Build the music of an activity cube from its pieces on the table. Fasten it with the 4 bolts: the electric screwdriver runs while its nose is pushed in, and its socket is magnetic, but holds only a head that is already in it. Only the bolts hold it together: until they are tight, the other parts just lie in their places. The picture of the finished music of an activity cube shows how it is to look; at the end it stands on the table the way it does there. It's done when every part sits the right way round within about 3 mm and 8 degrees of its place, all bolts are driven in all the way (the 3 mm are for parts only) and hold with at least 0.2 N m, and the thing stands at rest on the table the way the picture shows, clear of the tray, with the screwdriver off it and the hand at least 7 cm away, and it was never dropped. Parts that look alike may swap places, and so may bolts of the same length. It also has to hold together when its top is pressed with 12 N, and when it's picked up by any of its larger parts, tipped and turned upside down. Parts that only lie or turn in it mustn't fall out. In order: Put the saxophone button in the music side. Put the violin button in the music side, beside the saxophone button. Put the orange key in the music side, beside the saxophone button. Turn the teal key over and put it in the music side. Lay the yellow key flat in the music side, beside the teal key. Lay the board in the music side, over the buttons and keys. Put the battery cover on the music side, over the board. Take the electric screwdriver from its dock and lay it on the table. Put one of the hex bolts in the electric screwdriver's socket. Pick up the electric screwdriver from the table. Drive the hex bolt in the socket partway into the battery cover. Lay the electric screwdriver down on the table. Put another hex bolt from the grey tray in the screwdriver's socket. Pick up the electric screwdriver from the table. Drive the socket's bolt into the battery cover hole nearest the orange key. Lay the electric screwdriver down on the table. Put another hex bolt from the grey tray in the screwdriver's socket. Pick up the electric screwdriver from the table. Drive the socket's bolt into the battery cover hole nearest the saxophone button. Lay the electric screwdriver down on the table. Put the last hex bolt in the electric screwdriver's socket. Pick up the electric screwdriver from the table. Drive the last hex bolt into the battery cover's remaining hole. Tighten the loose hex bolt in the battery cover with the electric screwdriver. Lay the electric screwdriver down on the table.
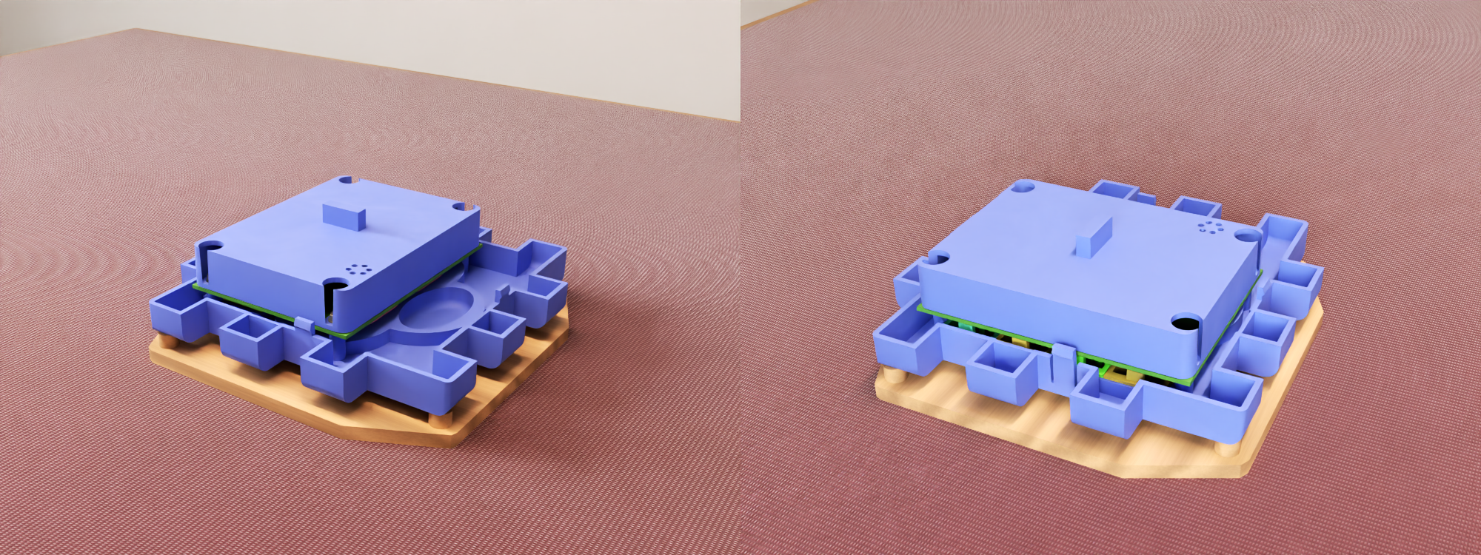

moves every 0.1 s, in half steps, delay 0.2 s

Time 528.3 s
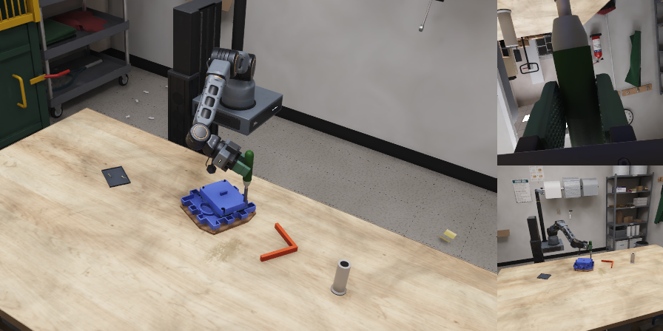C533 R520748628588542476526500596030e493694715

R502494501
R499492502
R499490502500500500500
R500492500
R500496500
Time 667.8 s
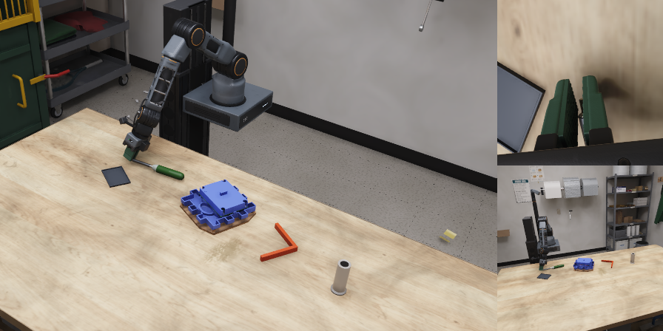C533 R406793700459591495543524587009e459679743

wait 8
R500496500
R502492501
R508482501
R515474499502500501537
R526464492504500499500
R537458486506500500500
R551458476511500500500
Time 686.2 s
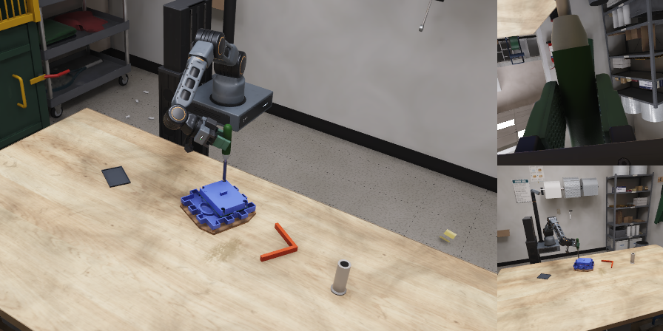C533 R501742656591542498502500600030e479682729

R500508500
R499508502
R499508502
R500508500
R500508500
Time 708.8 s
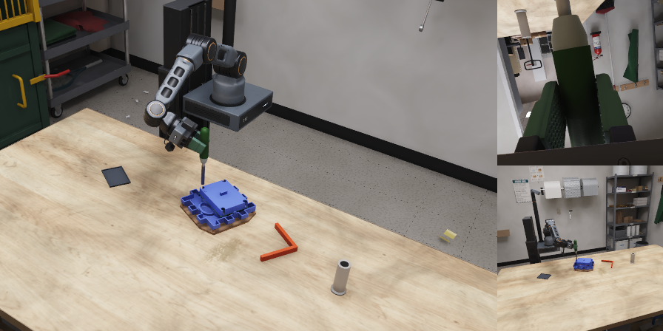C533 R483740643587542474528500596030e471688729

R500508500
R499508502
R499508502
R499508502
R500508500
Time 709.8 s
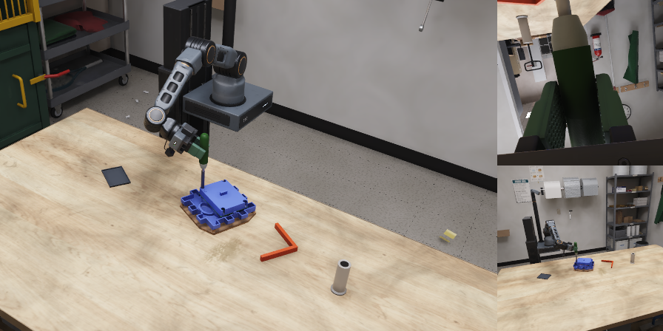C533 R483745643587542474528500596030e470690728

R500508500
R500506500
R500498500
hold
hold
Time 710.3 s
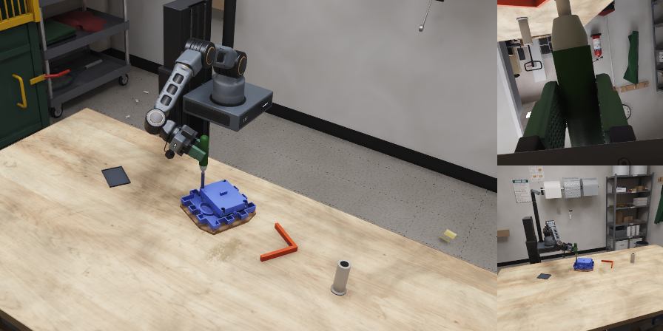C533 R483747643587542474528500596030e470691727

hold
hold
hold
hold
hold
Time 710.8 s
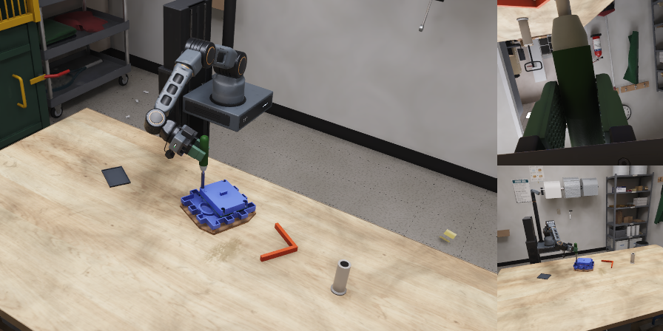C533 R483747643587542474528500596030e470691727

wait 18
R499500502
R499502502
R500504500
R500506500
R500508500
R500510500
hold
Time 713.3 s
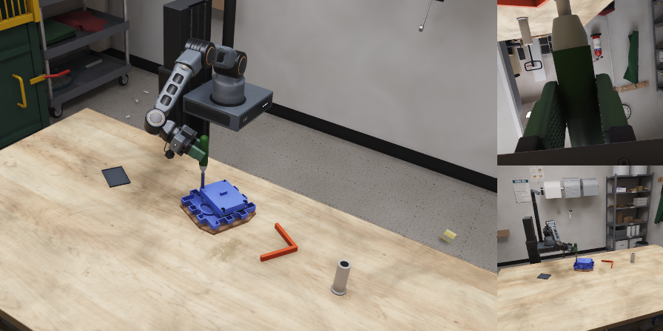C533 R483747643587542474528500596030e470691727

R501510498
hold
hold
R502506501
hold
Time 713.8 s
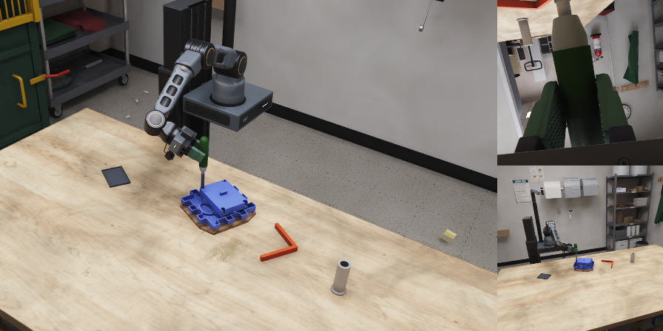C533 R483748643587542474528500596030e470692727

hold
hold
R500506500
hold
hold
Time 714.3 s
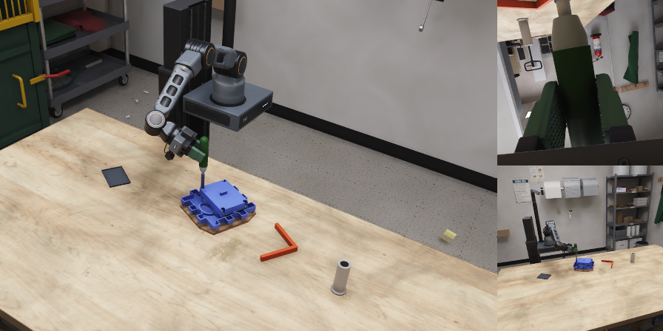C533 R483748643587542474528500596030e470692727

R502506501
hold
hold
R501506498
hold
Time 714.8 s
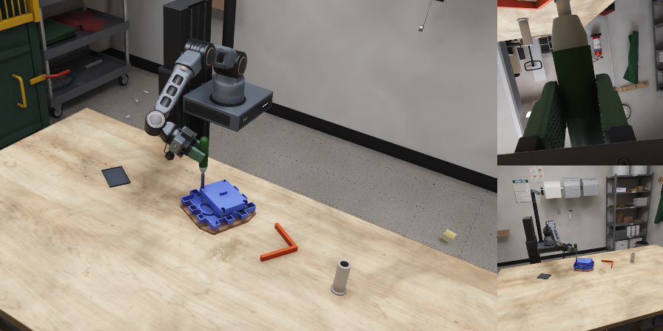C533 R483748644587542474528500596030e470692727

hold
R502506501
R502508501
hold
hold
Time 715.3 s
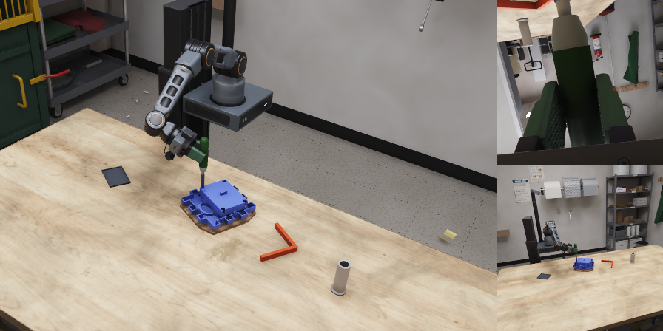C533 R483748643587542474528500596030e470692727

hold
hold
hold
hold
R500508500
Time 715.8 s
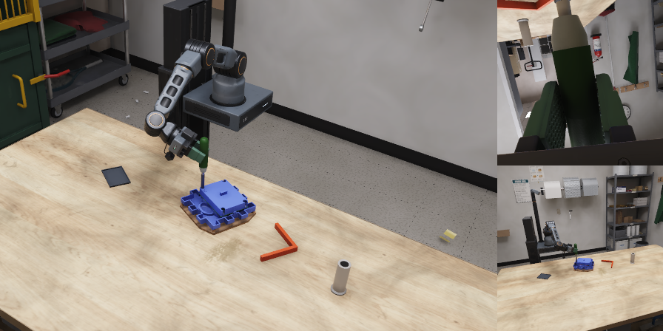C533 R483749644587542474528500596030e470692727

hold
hold
hold
hold
hold
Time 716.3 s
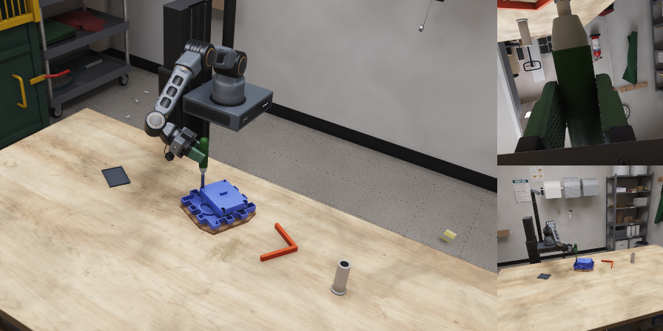C533 R483749644587542475527500596030e470693727

hold
hold
R502508501
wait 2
R501508498
hold
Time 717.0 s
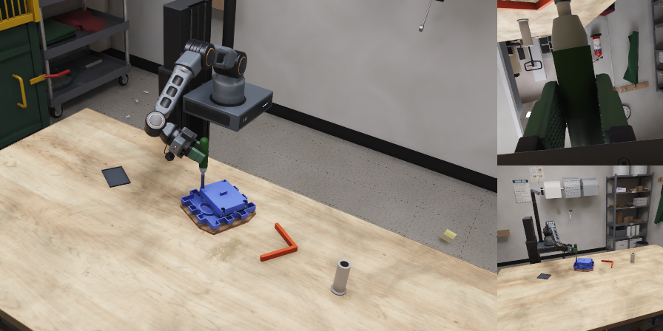C533 R483749644587542474528500596030e470692727

hold
hold
hold
hold
R502510501
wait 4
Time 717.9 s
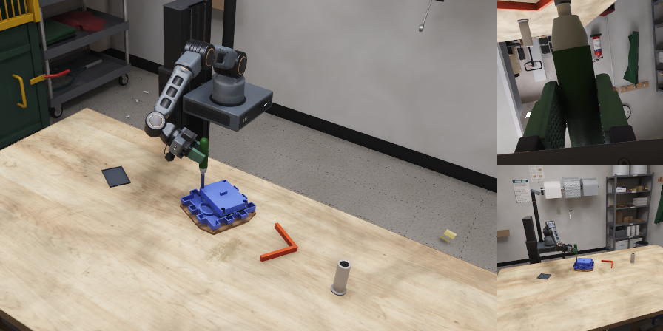C533 R483749644587542474528500596030e470692727

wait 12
R500506500502498501500
R500502500502496501500
R502500501502496501500
R502498501
R502498501
R500498500500498500500
R499496502
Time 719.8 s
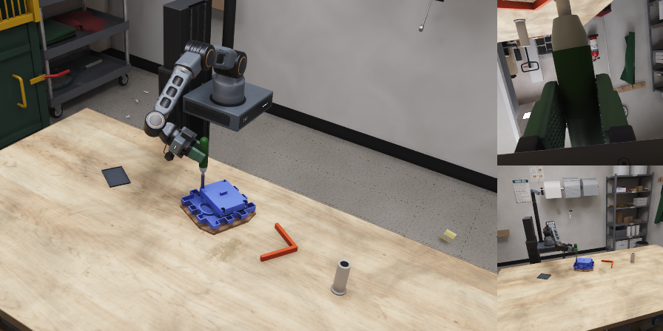C533 R483748643588542476526500597030e470693726

R500494500
R500492500
R500490500
R499492502
hold
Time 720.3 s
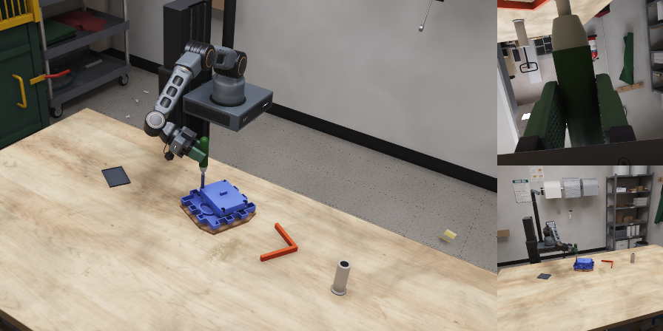C533 R483748643588542477525500597030e470693726

hold
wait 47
R500498500
R500494500
R500486500
R500476500
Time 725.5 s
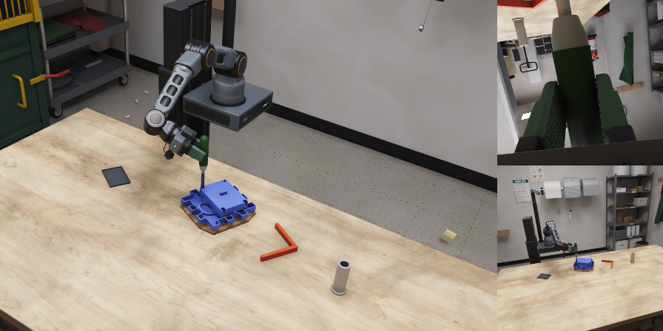C533 R483747643588542477525500597030e470692727

R499470502502500501500
R494474506508502507500
R487486512517502512500
R477510522526502522500
R470532530535504532500
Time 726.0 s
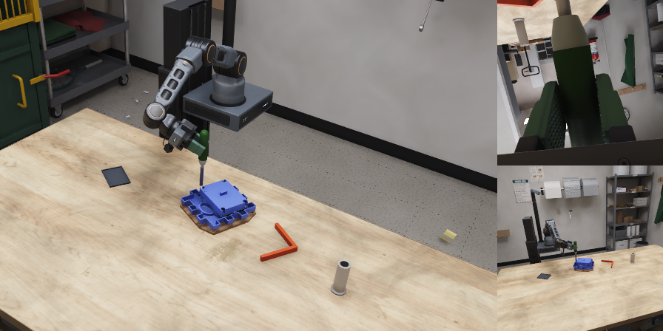C533 R482741644586546478526497596030e471689728

R464548536542506538500
R461554539544506543500
R458558540541504546500
R456556542536504549500
R456556542531504549500
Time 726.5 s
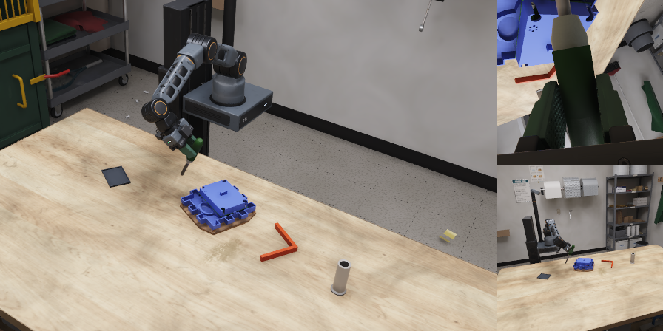C533 R473752653565576497535473590030e471687729

R456554542529504551500
R456554540524502551500
R454554539519500549500
R456554540515496548500
R456554540510494548500
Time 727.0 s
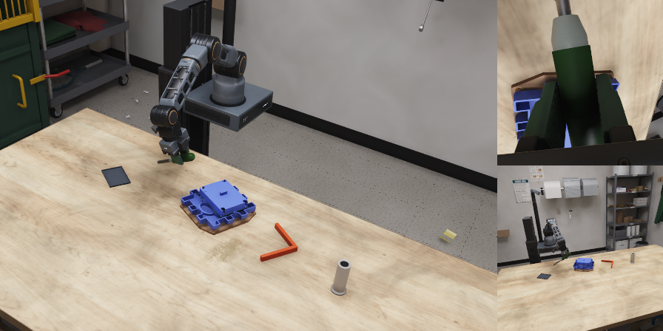C533 R461768664525595518552471580030e475686728

R457552538507492547500
R457550538503492546500
R461550533500490540500
R464548530498488535500
R473544522497490527500
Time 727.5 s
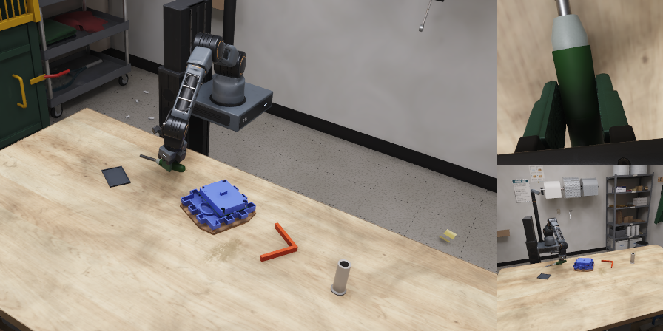C533 R450781673487596525557487581030e478685728

R482538515498492518500
R490530509
R498522506
R499514502499500502500
R500508500
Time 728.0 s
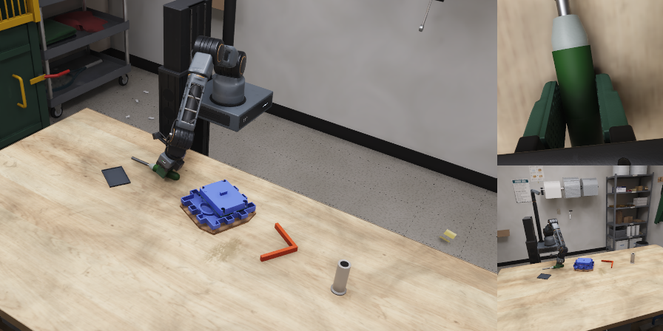C533 R443793679465591522552500586030e478688726

R502504501
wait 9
R500500500500500500514
R500500500500500500512
hold
hold
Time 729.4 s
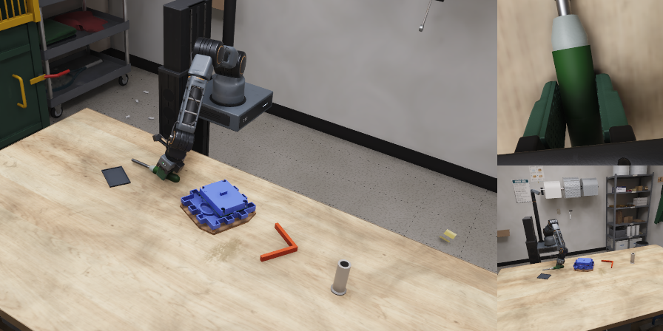C533 R443795679464591521552500586030e478689725

hold
hold
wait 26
R500494500
R500484500
R500472500
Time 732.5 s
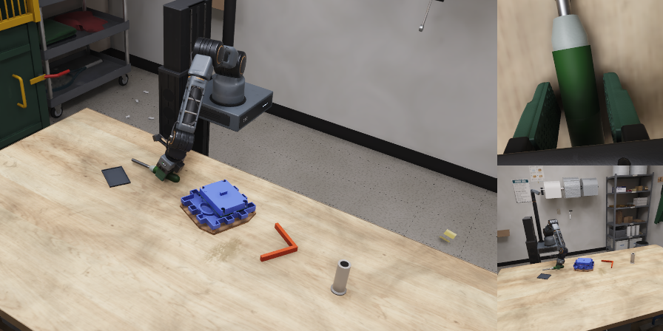C533 R443795679464591521552500586042e478689725

R499464502
R489458507
R473458516
R450462527
R433466540
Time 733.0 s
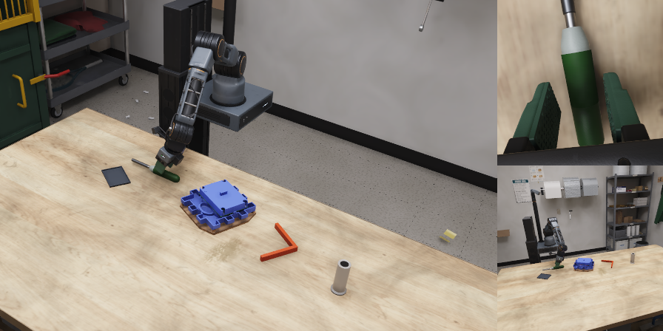C533 R441786680464591521552500586042e479684728

R427472544
R432478542
R451484529
R470490519
R486496510
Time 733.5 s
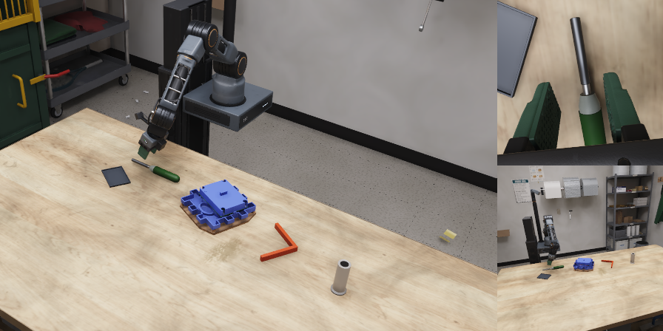C533 R424778690464591521552500586042e471677736

hold
hold
hold
hold
hold
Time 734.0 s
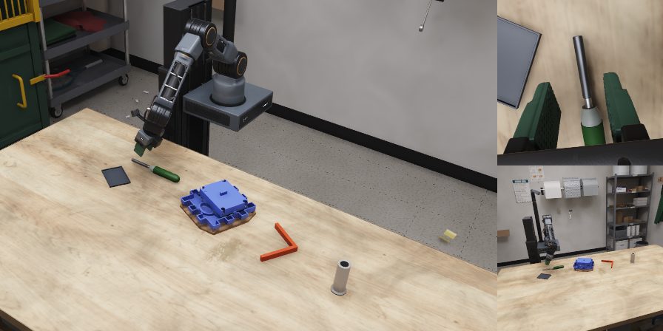C533 R422778692464591521552500586042e470677738

hold
hold
hold
hold
hold
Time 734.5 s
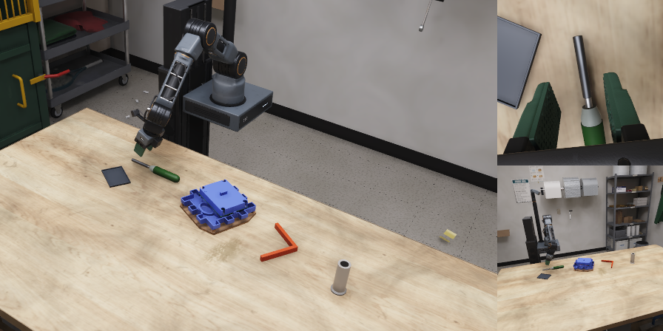C533 R422778692464591521552500586042e470677738

done
